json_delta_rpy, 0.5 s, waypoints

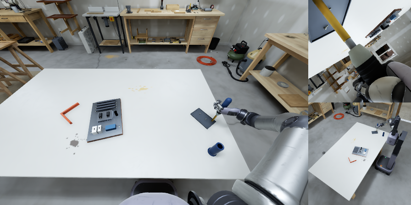R 550 -402 905, 99 12 -8, -13 98 -15, 0, tips 14 55 98, 18 60 105, 4 32 102, -10 44 101. Base. Head 0 50. Camera 128 -2 1406, 65 0 -76, 0 -100 0

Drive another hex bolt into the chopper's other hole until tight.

{"arm": {"position": {"x": 0.0, "y": 0.0, "z": 4.0}, "rotation": {"roll": 0.0, "pitch": -0.2, "yaw": 0.2}, "thumb": {"thumb_x": 0.7, "thumb_y": 10.3, "thumb_z": -6.2}, "index": {"index_x": -0.7, "index_y": -6.1, "index_z": -1.5}, "middle": {"middle_x": 0.0, "middle_y": -2.4, "middle_z": -1.2}, "ring": {"ring_x": 0.0, "ring_y": -0.5, "ring_z": -0.9}}, "base": {"forward": 0.0, "left": -0.6, "turn_left": 0.0}}
